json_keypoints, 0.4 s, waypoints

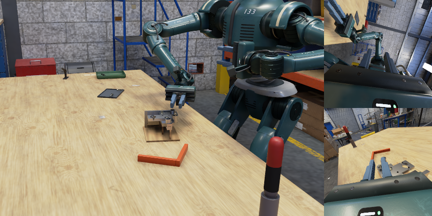R 492 92 871, 70 69 -16, 70 -71 -1, 19. L 400 212 1059, 0 -100 0, 0 0 100, 36. Base. Camera 1240 1105 1267, -53 -79 -31, -83 56 1
{"right": {"points": [407.3, 8.5, 890.7, 478.0, 105.5, 871.5, 505.2, 77.9, 871.2]}, "left": {"points": [399.8, 332.3, 1059.2, 400.0, 212.2, 1086.8, 399.8, 212.4, 1031.1]}, "base": [0.0, 0.0, 0.000]}

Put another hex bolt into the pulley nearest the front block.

{"right": {"points": [379.0, -40.1, 917.8, 467.5, 41.5, 894.5, 491.2, -2.0, 886.4]}, "left": {"points": [400.1, 332.3, 1059.2, 400.1, 212.2, 1086.7, 399.9, 212.4, 1031.0]}}
